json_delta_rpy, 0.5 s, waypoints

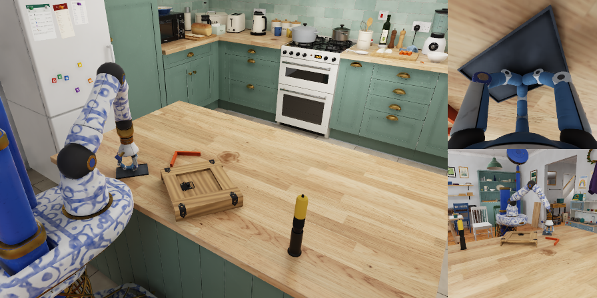R 444 263 2, 0 0 -100, 16 99 0, 1, tips 0 -8 132, 7 4 132, -8 4 132. Base. Camera -388 -881 868, 71 51 -49, 58 -81 0

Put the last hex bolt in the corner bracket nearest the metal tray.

{"arm": {"position": {"x": -0.1, "y": -0.9, "z": 5.8}, "thumb": {"thumb_x": 0.0, "thumb_y": 2.1, "thumb_z": -1.5}, "index": {"index_x": -3.7, "index_y": -2.6, "index_z": -3.1}, "middle": {"middle_x": 3.9, "middle_y": -1.0, "middle_z": -1.9}}, "base": {"forward": 0.0, "left": 0.2, "turn_left": 0.0}}
